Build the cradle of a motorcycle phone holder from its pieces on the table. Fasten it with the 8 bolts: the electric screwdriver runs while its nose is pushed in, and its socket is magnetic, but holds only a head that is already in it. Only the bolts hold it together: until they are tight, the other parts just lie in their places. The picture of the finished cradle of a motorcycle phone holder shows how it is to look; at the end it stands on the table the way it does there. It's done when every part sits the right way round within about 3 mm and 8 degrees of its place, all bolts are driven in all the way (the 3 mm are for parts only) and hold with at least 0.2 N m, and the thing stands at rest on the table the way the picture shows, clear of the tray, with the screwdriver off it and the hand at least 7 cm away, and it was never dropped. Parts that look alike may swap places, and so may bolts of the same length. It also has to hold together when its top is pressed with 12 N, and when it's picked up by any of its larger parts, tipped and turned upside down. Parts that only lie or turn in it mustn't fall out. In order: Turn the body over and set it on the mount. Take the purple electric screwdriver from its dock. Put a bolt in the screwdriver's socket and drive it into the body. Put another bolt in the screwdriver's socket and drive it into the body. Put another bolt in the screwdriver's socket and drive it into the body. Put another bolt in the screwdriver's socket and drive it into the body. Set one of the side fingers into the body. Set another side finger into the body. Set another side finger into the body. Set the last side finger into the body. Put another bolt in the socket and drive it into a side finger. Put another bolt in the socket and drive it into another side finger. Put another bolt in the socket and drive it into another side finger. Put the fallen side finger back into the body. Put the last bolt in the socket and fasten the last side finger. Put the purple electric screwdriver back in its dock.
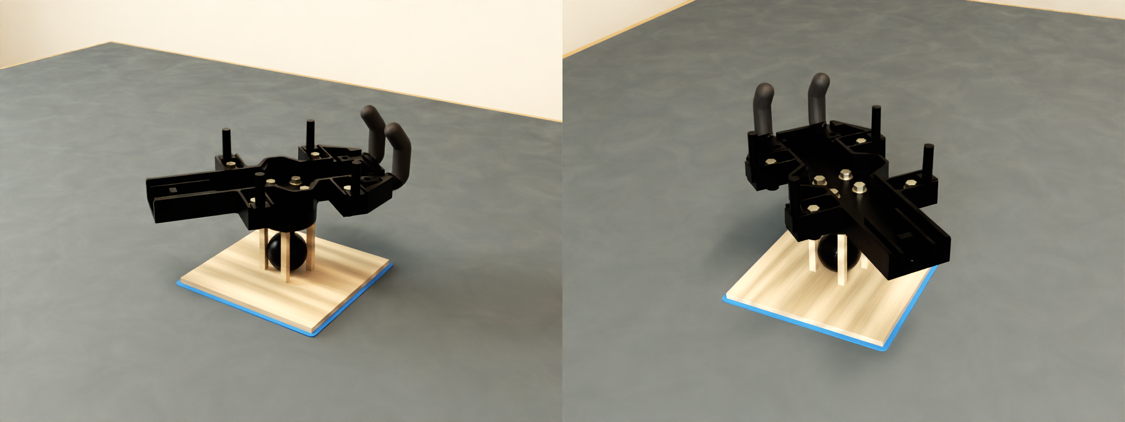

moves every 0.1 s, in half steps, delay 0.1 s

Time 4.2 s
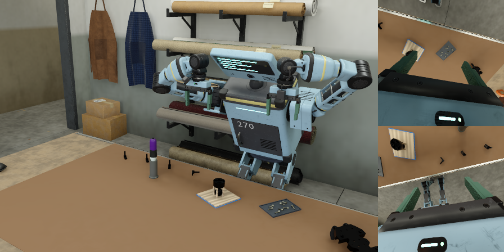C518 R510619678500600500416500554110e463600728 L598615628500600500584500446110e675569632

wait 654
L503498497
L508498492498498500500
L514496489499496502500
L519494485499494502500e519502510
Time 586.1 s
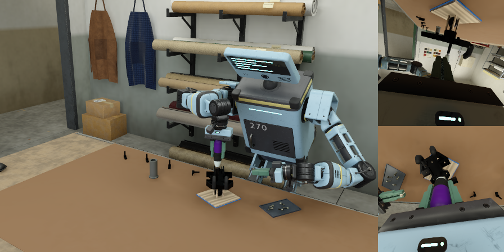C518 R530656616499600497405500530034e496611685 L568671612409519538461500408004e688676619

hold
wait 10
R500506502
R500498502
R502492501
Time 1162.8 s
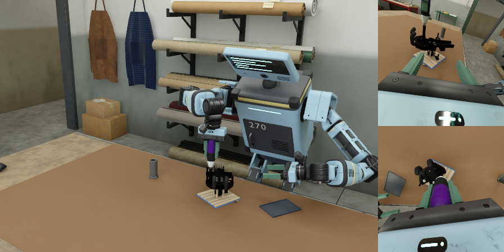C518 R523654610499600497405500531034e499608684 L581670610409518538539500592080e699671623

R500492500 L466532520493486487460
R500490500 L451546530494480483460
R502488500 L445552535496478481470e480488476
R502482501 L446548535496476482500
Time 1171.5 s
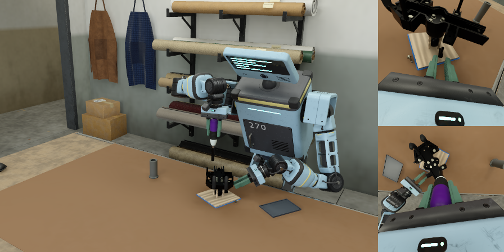C518 R526637629499600498405500531034e489599696 L551696627412546492491500600018e669701650

L473506498500500500507e459512528
L467508497e452512534
L469506497e452510534
L475502498500498498500e459508528
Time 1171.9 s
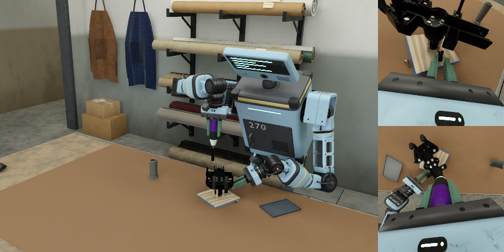C518 R526637629499600498405500531034e489599696 L546697627412546492491500600015e662703655

L479500499e466504520
L484500500e475502518
L492502500e483502516
L496502499
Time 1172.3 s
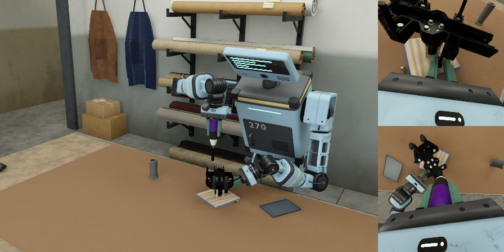C518 R526637629499600498405500531034e490599696 L542697626412547491490500600015e654704660

hold
hold
L500500502500500500485
hold
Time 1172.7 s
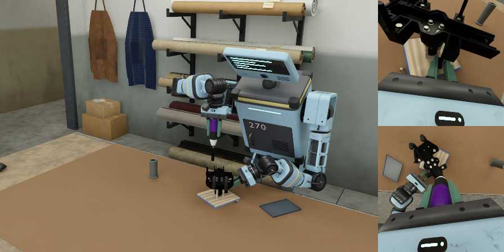C518 R526637629500600498405500531034e489599696 L541698626412547491490500599015e653704661

hold
hold
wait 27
L504496499
L510492500e501504512
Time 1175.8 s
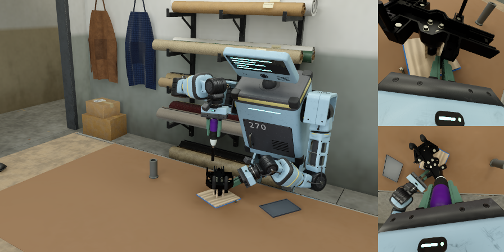C518 R526637629499600498405500531034e489599696 L541698626412547491490500599007e653704661

L521492501e504506526
L534494505e510506537
L544498504e518506543
L546498506e519506545
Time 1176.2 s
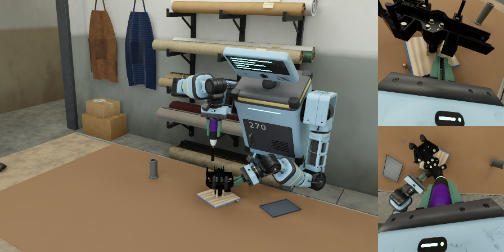C518 R526637629500600498405500531034e489599696 L546696627412547491490500599007e654705666

L545496506e514504544
L543492507500502500500e514502536
L534478505500504500500
L518456500500508500500
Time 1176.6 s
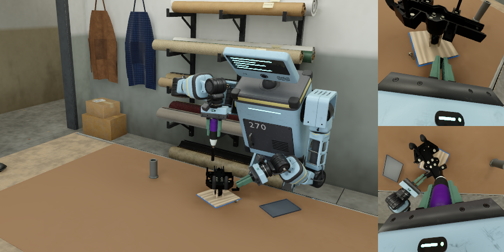C518 R526637629500600498405500531034e489599696 L555695628412547492490500600007e658706675

L503440497500510500500
R500498500 L497436497500512500500
L498436499500512498500
L498436500500512498500
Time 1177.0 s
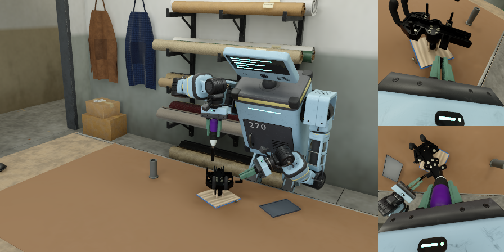C518 R526637629499600498405500531034e489599696 L557684628412547498497500600007e654705667

L492444502500510500500
L482460500500508500500
L469478501
L461492501e454494506
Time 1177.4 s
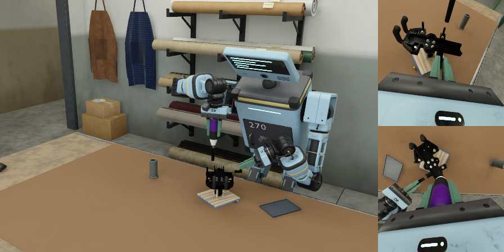C518 R526637629499600498405500531034e490599696 L556672628412548504505500600007e646703657

L464500502e455496519
L470500503
L478502501
L485502499
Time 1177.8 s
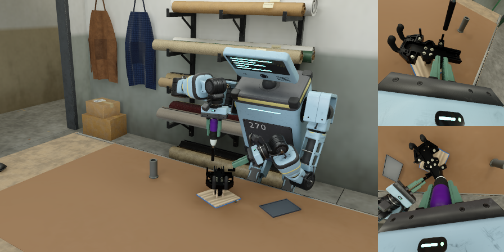C518 R526637629500600498405500531034e489599696 L548671628412548505505500600007e638701659

L492502500
hold
hold
L500500500
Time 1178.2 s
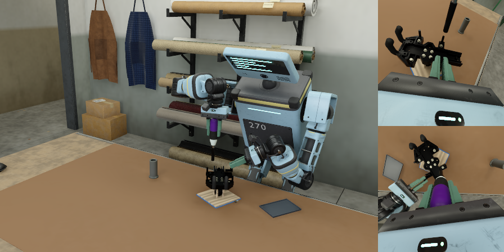C518 R526637629500600498405500531034e490599696 L546672628412548504505500600007e637701659

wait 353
L500502500
L502504500
L504508499
L502508500
L500508500
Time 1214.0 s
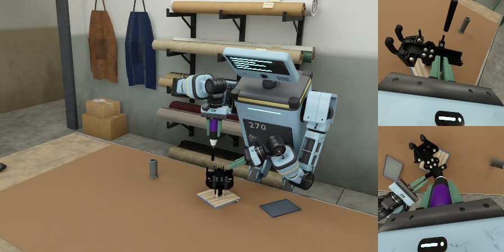C518 R526637629500600498405500531034e489599696 L546673628412548504505500600007e638701659

L500510500
L500510500
L500510500
L500508502
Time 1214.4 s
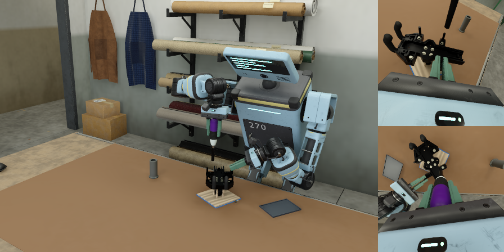C518 R526637629500600498405500531034e489599696 L546675628412547504505500600007e639702660

L500508502
L498508500
L498510500
L500508500
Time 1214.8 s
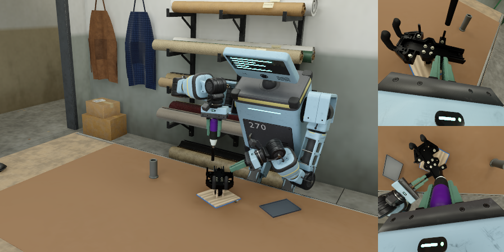C518 R526637629499600498405500531034e489599696 L546677628412548504505500600007e640702661

hold
hold
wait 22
L500500502500500500514
L500500502500500500506
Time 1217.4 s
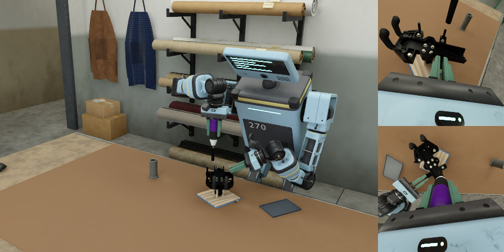C518 R526637629499600498405500531034e489599696 L546678628412547504505500600007e640702662

hold
hold
hold
hold
L508490498
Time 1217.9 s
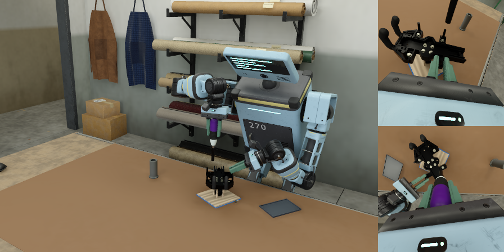C518 R526637629499600498405500531034e489599696 L546678628412547504505500600013e640703662

L522474497
L534456494500502498500
L537440490499506496500
L528426481499514494518
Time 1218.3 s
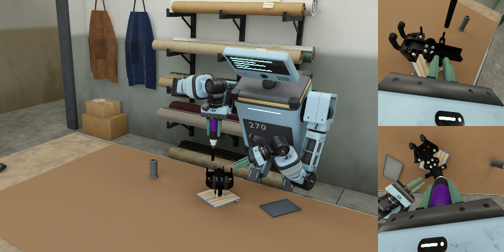C518 R526637629500600498405500531034e489599696 L551671627413548505506501600013e640702659

L516416472499520488500
L505424460496530484500e452428382
L502442444494544483500e485412362
L505482439494550483500e528418370
